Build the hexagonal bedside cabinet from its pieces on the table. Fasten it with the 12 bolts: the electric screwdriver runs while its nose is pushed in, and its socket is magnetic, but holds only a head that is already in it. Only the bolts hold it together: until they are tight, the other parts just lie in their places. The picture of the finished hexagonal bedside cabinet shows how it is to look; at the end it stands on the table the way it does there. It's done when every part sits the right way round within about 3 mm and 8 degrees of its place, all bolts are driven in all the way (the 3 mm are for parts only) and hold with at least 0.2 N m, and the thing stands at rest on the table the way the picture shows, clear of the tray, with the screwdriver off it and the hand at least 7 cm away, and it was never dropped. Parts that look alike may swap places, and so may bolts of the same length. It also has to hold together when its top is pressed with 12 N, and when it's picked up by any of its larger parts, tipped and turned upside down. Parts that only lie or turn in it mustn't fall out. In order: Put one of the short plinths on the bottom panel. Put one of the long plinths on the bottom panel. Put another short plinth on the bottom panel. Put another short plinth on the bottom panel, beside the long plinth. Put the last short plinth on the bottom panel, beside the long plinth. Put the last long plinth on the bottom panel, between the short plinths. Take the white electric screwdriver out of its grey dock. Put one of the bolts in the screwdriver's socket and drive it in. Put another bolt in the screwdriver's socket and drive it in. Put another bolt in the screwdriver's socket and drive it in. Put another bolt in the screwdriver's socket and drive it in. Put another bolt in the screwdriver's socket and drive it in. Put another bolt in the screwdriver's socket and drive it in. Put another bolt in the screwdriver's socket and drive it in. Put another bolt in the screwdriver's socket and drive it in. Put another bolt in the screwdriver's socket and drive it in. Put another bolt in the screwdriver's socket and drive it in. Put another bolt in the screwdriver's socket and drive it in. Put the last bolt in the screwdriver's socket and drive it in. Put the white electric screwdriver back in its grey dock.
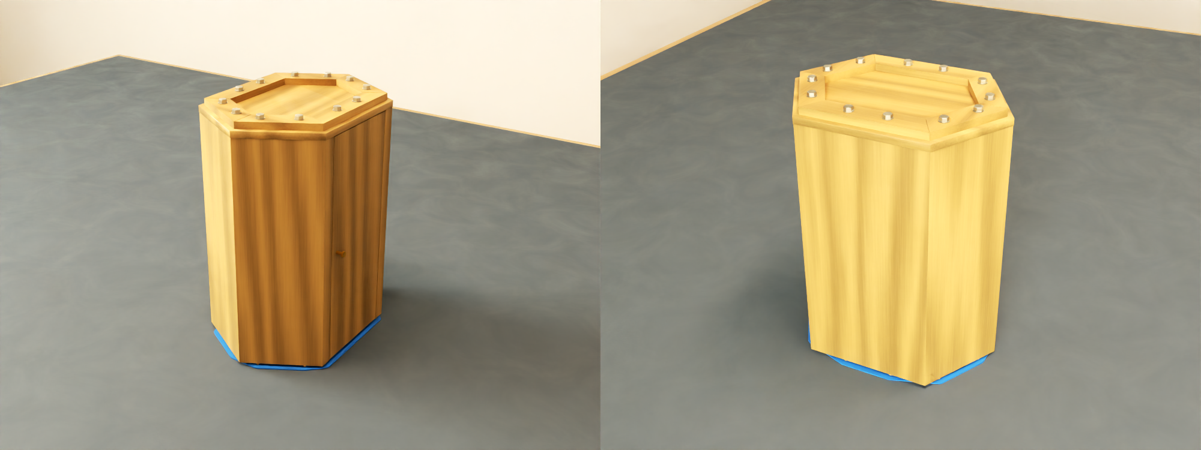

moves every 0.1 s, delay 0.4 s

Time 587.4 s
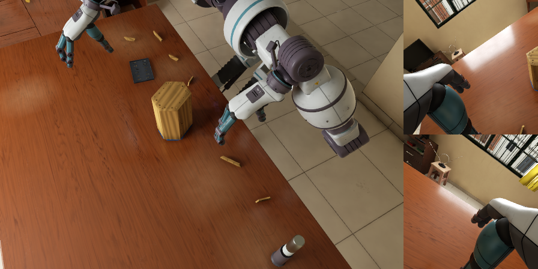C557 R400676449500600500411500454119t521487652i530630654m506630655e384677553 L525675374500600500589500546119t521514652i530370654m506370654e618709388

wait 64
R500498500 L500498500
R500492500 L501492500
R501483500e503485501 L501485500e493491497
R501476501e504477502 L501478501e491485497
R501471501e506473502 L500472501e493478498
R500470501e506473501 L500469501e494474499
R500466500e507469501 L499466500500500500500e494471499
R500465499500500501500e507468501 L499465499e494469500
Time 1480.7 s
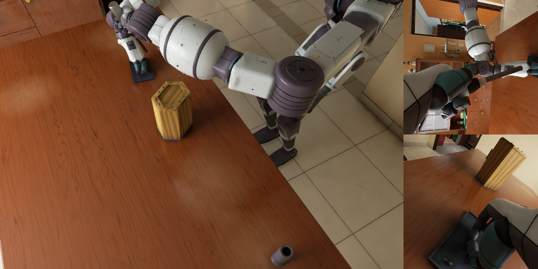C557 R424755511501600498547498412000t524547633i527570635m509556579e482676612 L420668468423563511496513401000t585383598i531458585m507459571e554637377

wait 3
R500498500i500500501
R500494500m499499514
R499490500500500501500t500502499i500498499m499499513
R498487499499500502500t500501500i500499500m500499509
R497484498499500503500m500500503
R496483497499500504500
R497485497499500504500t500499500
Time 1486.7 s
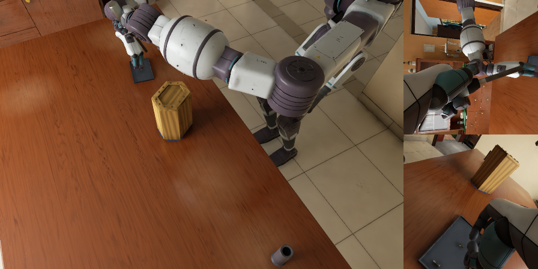C557 R422745510495600497547499412000t524545633i527571636m508554593e482672614 L420668468423563511496513401000t585383598i531458585m507459571e554637377

R504516502502490497500
R502512501501493498500
R501510500
R500507500
R500504500501500500500
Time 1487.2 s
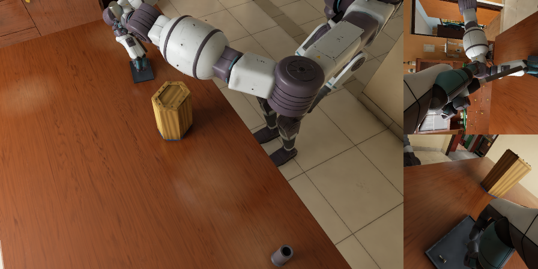C557 R424751511499600497559498420000t524545633i527571636m508554593e481675610 L420668468423563511496513401000t585383598i531458585m507459571e554637377

hold
hold
hold
hold
hold
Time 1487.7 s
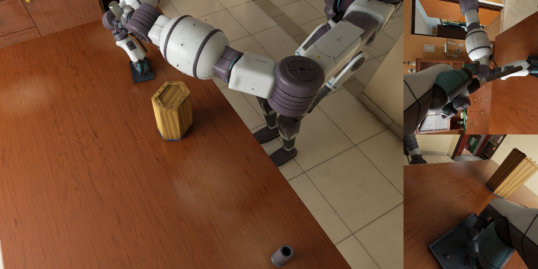C557 R424755511501600498563498422000t524545633i527571635m508554593e480677606 L420668468423563511496513401000t585383598i531458585m507459571e554637377

hold
Ri499500501
hold
R500502500
hold
Rt500501500i500499500 L500499500
Rt500504500i500496500
hold
Rt500504501i500496501
Rt500499500i500500501
Rt500501498i500499499m500500498
Rt501505497i501496498m500499496
hold
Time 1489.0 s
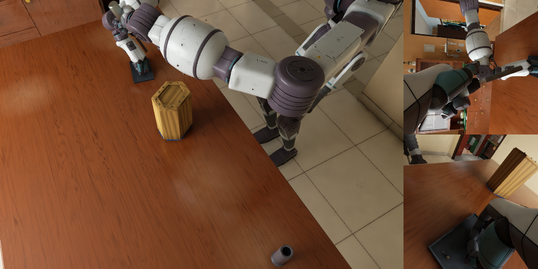C557 R424755511501600499563498422000t524548633i528567635m508554593e480677606 L420668468423563511496513401000t585383598i531458585m507459571e554637377

R500502501m500500496
Rm500500496
Rm500500496
Rm500500496
R500502500m500500496
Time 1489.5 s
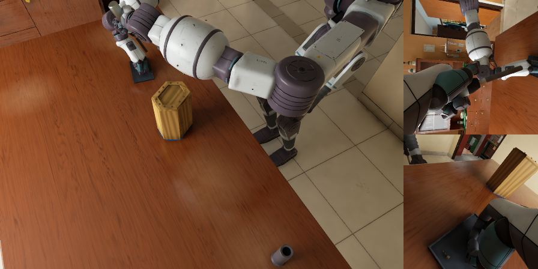C557 R424755511501600499563498422000t524550632i528566635m508553589e480677606 L420668468423563511496513401000t585383598i531458585m507459571e554637377

Rm500500496
Rm500501497
Re505513499
Rm500502498
hold
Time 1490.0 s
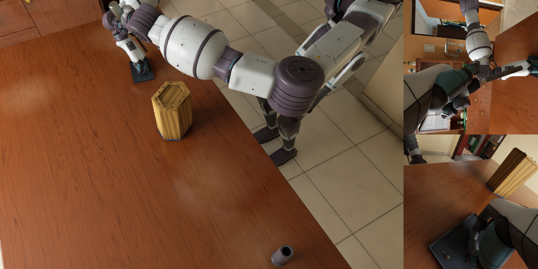C557 R424755511501600498563498422000t524550632i528566634m508554583e480677606 L420668468423563511496513401000t585383598i531458585m507459571e554637377

R501500501t500502499i500498499m500501500
R500497500m500499502
R500493500499500502500m500499503
R500489499498500504500m500499503
R501486499498500506500
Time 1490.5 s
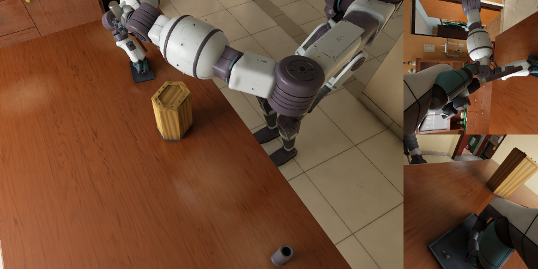C557 R424755511501600498563498422000t524550632i528565634m508556579e481680606 L420668468423563511496513401000t585383598i531458585m507459571e554637377

R501484498498500508500
R500484499497500509500
R501487499497500509500m500500501
R501491500498500507500
R501494499498500504500
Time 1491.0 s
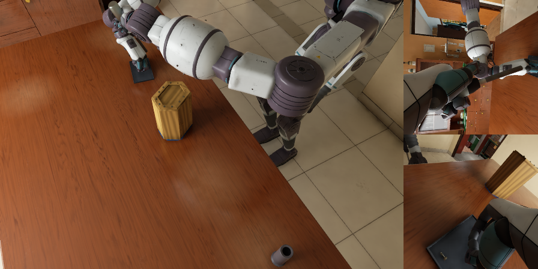C557 R424751511496600497563500422000t524550633i528565634m508555582e482679609 L420668468423563511496513401000t585383598i531458585m507459571e554637377

hold
hold
hold
hold
hold
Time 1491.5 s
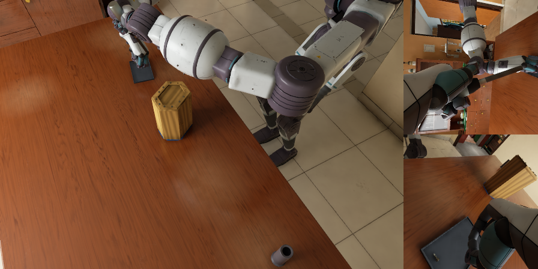C557 R424745510483598493563505422000t524550633i528565634m508555583e484676616 L420668468423563511496513401000t585383598i531458585m507459571e554637377

hold
hold
Rt501503499
hold
R500500500
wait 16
Ri500498500
hold
hold
Ri500498499
hold
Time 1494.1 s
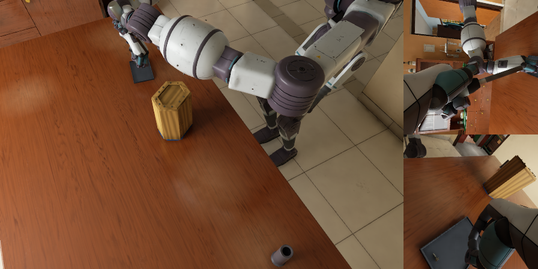C557 R424745510483598492563505422000t524550633i528566635m508555583e484676616 L420668468423563511496513401000t585383598i531458585m507459571e554637377

hold
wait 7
R500497500499499501500 L501497500500500500500
R501494500498498502500 L501495499501500501500
R502487500496496503500 L502490498502499504500
R504481500493494504500 L505486496502499507500
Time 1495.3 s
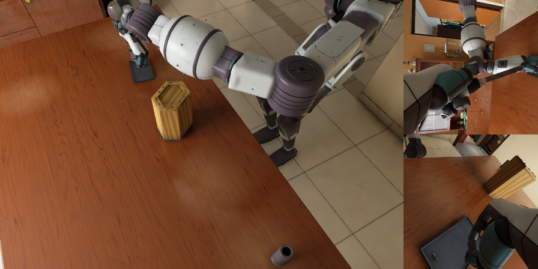C557 R424745510483598492563505422000t524550633i528565635m508555583e484676616 L420668468423563511496513401000t585383598i531458585m507459571e554637377

R506473499490492506500 L510482494503499511500
R508468497489490507500 L514481493505498514500
R510464495488488508500 L519484492506498515500
R512465495487488508500 L522488491505498516500
R513466493486488508500 L523496491505498516500
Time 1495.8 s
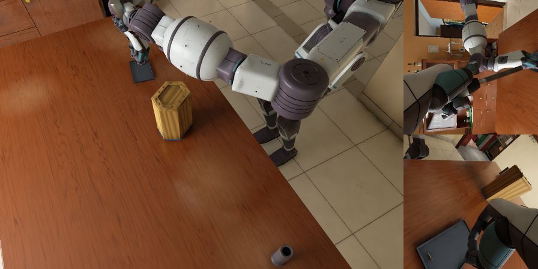C557 R424739509479596484568502426000t524550633i528565635m508555583e486675618 L420663467418556511496515401000t585383598i531458585m507459571e556637375

R512467491486488508500 L520502494505499514500
R512469489487488508500 L515508497504499511500
R512471488487488508500 L509510500503499508500
R513471486487488508500t501503498 L504508501502499505500
R515472485486488508500 L502506502
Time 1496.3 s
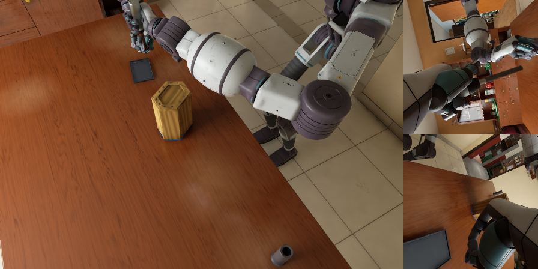C557 R430721506471586458581499442000t524550633i528565635m508555583e490672627 L430657462406531512495522403000t585383598i531458585m507459571e569645365

R516473483486488508500e501501501 L500502501500500501500
R517475481487488508500
R516478477487488508500
R515482474487488508500
R512487474488489507500
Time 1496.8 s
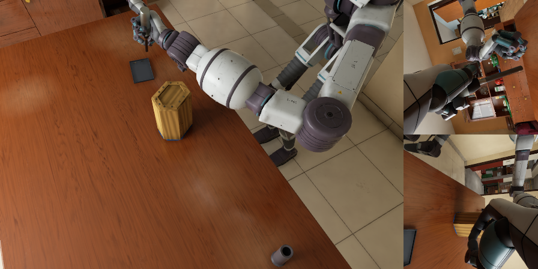C557 R437705498471569434592500460000t524550633i528565635m508555583e492672630 L433660462403520511494526404000t585383598i531458585m507459571e575658363

R508491475489490506500
R504497478491492505500
R502501482494495504500
R500503488496497502500
R500503493498499501500
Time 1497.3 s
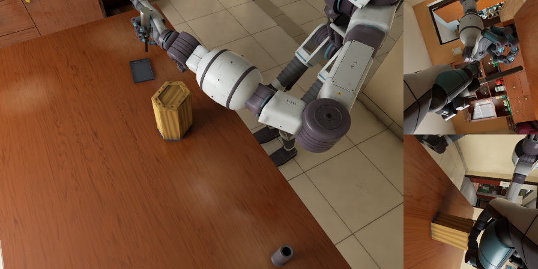C557 R445694485478549415598506479000t524550633i528565635m508555583e491676626 L433660462403519512494525403000t585383598i531458585m507459571e575659363

R500502497
hold
Ri500499499
R500500500
hold
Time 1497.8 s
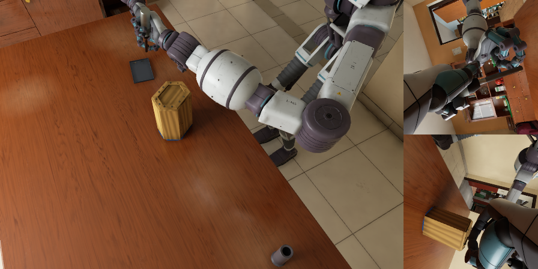C557 R445694477482540410598510485000t524550633i528565635m508555583e489681620 L433660462403520512494525403000t585383598i531458585m507459571e575659363

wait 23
R499500498500499500500
R498500495500497500500
R497501492501496499500
R495501491501495498500
R496500492501495498500
R498499494
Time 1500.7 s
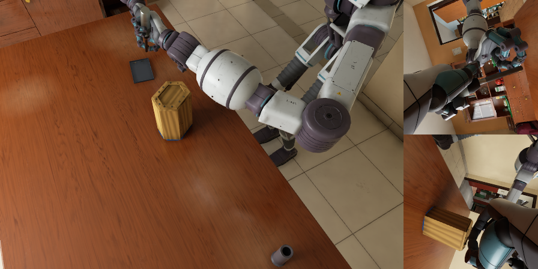C557 R445694477483540410599510486000t524550633i528566635m508555583e488681619 L433660462403520512494525403000t585383598i531458585m507459571e575659363

R499498496
R501498497 L501499501
R501498498
R501498499
hold
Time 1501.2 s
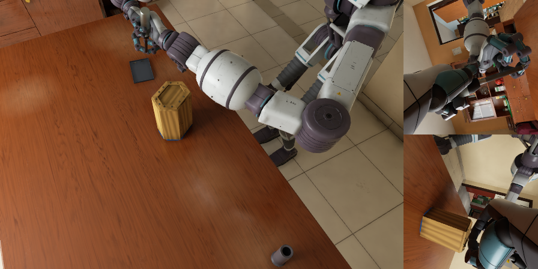C557 R444695473490542410599507493000t524550633i528566635m508555583e485683612 L433660462403520512494525403000t585383598i531458585m507459571e575659363

R501500499
hold
hold
R500499500
hold
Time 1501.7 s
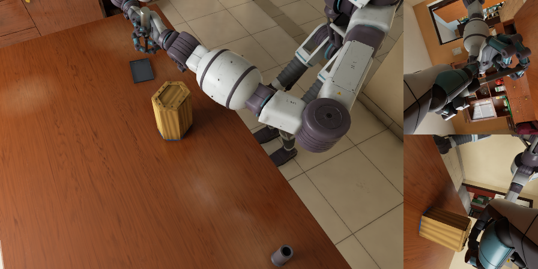C557 R444694472490542410599508493000t524550633i528566635m508555583e484682611 L433660462403520512494525403000t585383598i531458585m507459571e575659363

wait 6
R501500500
hold
R501500500
hold
hold
hold
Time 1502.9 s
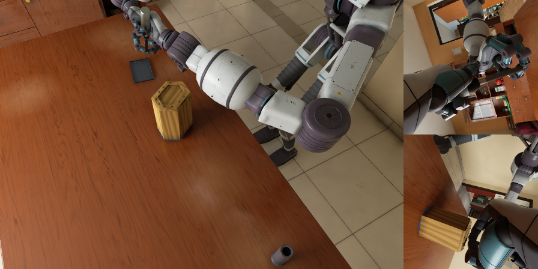C557 R444694472490542410599508493000t524550633i528566635m508555583e484682611 L433660462403520512494525403000t585383598i531458585m507459571e575659363

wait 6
R501500499
hold
R501499498
R500499499
hold
hold
hold
hold
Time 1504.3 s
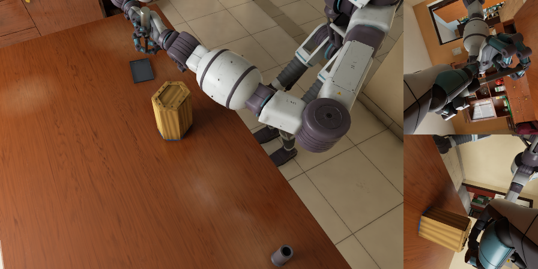C557 R444694472490542410599508493000t524550633i528566635m508555583e484682611 L433660462403520512494525403000t585383598i531458585m507459571e575659363

hold
hold
hold
hold
hold
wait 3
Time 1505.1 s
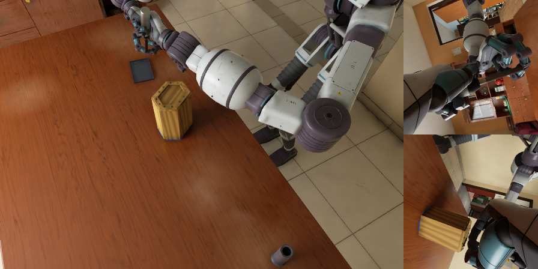C557 R444694471490542410599508493000t525550633i528566635m508555583e484682611 L433660462403520512494525403000t585383598i531458585m507458571e575659363

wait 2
R500500501
R499499501500499500500
hold
Rt500503498
R500500499
hold
R501500499i500498500
R502500500
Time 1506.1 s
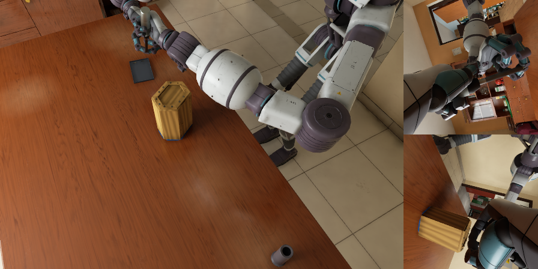C557 R444694472491542410600507493000t525550633i528566635m508555583e484682610 L433660462403519512494525403000t585383598i531458585m507458571e575659363

R502500501
R500499502m500500499
R498499501500499500500t501505498m500501498
R497499500501497499500t501505497i501497498m500501497
R498500498501496498500
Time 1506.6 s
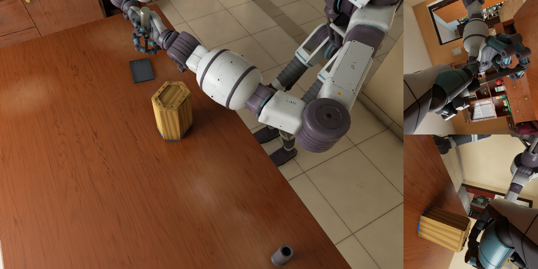C557 R445694471491542410600508493000t524550633i528566635m508555583e484682610 L433660462403519512494525403000t585383598i531458585m507458571e575659363

R500500498501495498500m500500498
R502500499501495499500i500497499
L501499500
R501499501m500500499
R500499502500502500500
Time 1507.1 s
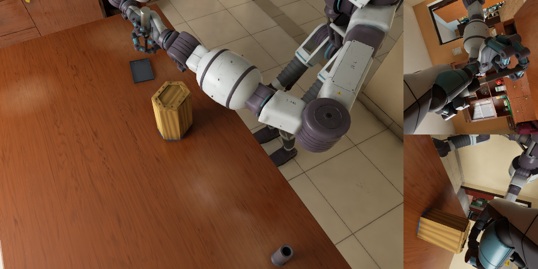C557 R444693472494543410600506497000t524550633i528566635m508556580e483682608 L433660462403519511494525403000t585383598i531458585m507458571e575659363

R499499501499504501500
R500500500499507502500
R501500499499508503500
R502500499498509503500
R502499500498508503500
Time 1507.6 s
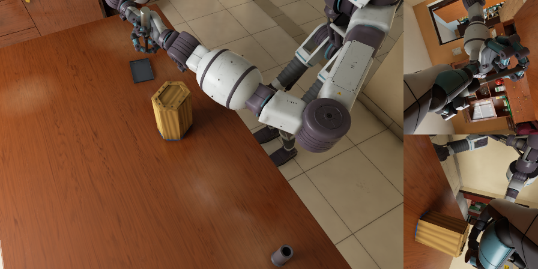C557 R445693472498543410600505500000t524550633i528566635m509555579e482682607 L433660462403520512494525403000t585383598i531458585m507458571e575659363

R502499501499506502500
R501499501499503501500
hold
R500500500500501500500
R500500500
